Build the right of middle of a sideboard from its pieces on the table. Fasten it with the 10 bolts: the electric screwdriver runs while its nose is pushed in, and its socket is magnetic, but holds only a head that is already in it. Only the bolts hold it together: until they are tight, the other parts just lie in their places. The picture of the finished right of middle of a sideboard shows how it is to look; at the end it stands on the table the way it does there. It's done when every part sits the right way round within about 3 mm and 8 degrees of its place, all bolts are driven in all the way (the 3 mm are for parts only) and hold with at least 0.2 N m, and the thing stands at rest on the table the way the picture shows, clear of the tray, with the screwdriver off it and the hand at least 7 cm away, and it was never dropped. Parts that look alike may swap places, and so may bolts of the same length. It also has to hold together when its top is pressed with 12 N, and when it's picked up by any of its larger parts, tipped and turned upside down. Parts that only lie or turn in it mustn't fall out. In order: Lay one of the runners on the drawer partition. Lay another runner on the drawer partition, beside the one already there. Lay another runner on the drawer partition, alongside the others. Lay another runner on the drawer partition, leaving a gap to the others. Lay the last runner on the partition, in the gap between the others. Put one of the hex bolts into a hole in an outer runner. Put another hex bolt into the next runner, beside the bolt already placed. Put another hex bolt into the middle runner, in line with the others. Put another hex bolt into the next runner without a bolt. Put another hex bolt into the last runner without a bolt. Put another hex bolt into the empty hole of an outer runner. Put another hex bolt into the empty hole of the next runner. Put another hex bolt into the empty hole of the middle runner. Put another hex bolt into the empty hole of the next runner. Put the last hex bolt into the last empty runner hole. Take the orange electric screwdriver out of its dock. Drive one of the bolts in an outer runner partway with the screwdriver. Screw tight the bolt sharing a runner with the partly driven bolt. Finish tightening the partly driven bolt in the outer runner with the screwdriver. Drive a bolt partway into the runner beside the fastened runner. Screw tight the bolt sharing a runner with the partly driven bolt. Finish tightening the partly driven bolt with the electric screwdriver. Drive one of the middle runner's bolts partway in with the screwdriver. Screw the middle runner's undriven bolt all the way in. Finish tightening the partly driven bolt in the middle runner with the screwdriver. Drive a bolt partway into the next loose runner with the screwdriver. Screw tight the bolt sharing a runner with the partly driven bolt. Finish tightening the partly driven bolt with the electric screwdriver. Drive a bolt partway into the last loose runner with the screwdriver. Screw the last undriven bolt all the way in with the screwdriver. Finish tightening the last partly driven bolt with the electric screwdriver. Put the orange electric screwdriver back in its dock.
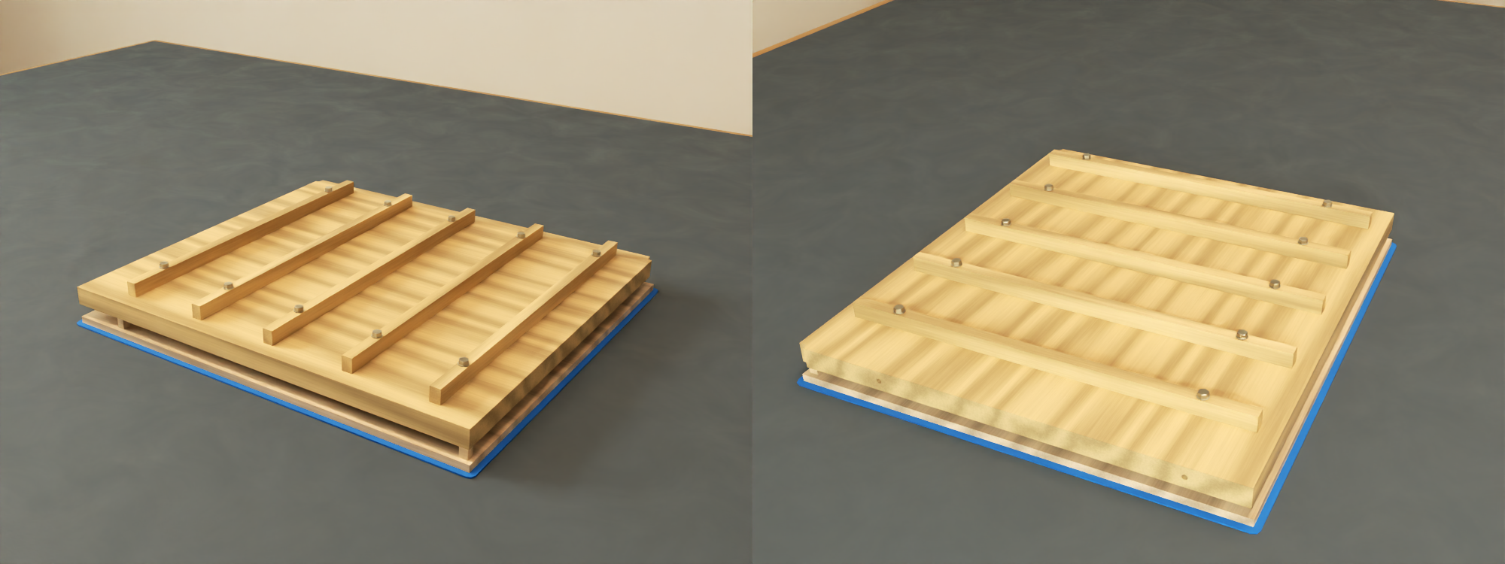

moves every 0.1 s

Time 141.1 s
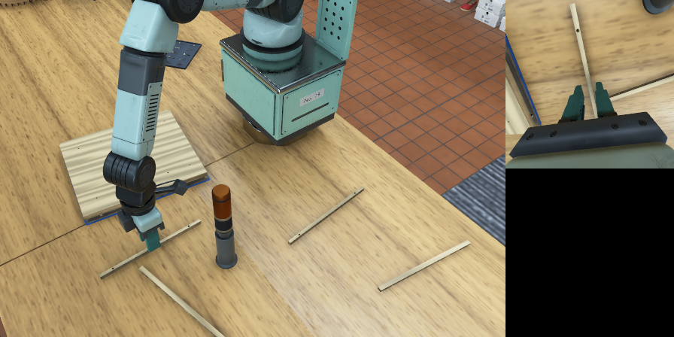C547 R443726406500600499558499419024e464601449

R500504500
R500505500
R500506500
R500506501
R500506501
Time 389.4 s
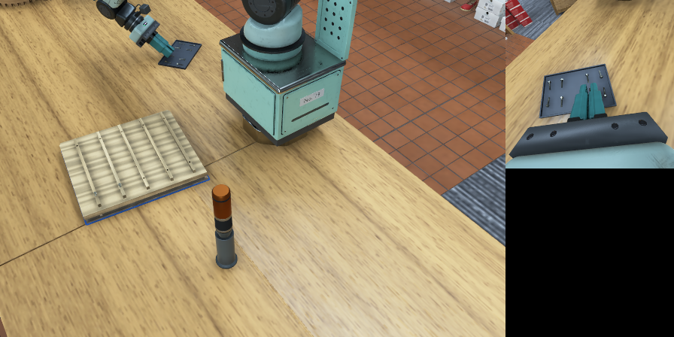C547 R433725592574563475468499405006e433635565

R500482477497498507500
R500485463496497511500
R501487456496497514500
R501486451495496516500
R501487450495496516500
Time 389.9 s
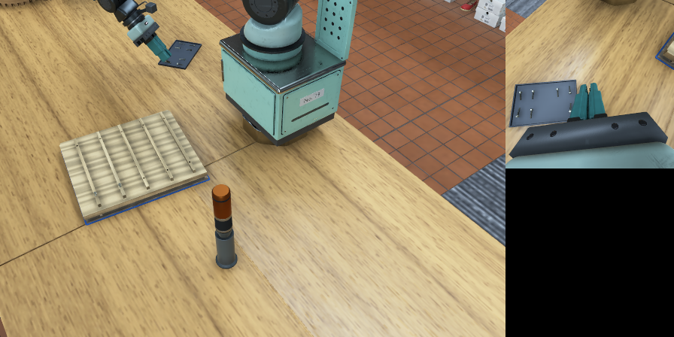C547 R434718570558577474477485404006e434608557

R501488449496496515500
R502490450496495515500
R502490449496495516500
R502491451497495516500
R501491449497494516500
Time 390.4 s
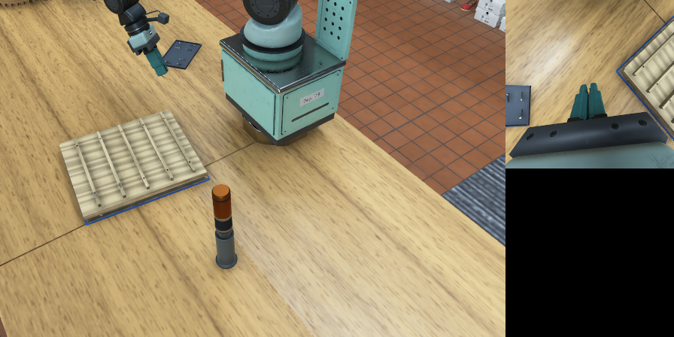C547 R435712543536589474492475403006e441586548

R500492448497494516500
R498494448498495516500
R497495448498494516500
R496495446498494516500
R496497446499494516500
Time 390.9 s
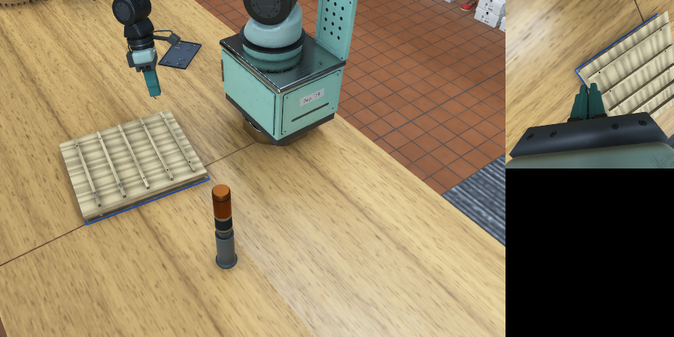C547 R433710515511596474510473404006e447575540

R495499449499494516500
R494501449499494516500
R493501449500494516500
R494501449501494516500
R496501448501494516500
